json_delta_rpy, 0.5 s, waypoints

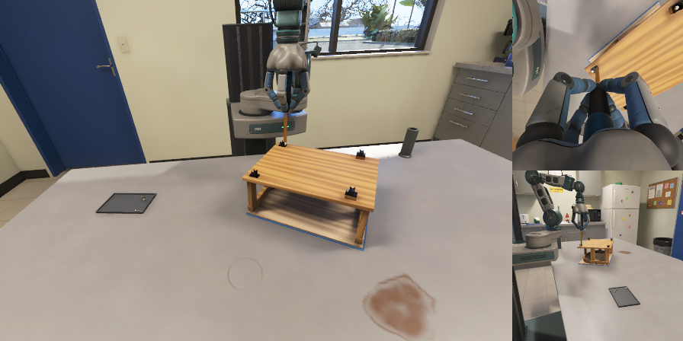R 355 49 269, 0 0 -100, 88 -47 0, 16, tips 0 -17 154, 18 0 155, 0 18 155, -18 0 155. Base. Camera 1024 -125 448, -86 10 -51, 14 99 -4

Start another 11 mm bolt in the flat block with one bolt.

{"arm": {"position": {"x": -0.1, "y": -0.2, "z": -1.9}, "grip": 0.01, "thumb": {"thumb_x": 1.0, "thumb_y": 19.0, "thumb_z": -11.0}, "index": {"index_x": -33.0, "index_y": -3.0, "index_z": -24.0}, "middle": {"middle_x": 4.0, "middle_y": -31.0, "middle_z": -23.0}, "ring": {"ring_x": 31.0, "ring_y": -3.0, "ring_z": -22.0}}, "base": {"forward": 0.1, "left": -0.1, "turn_left": 0.0}}
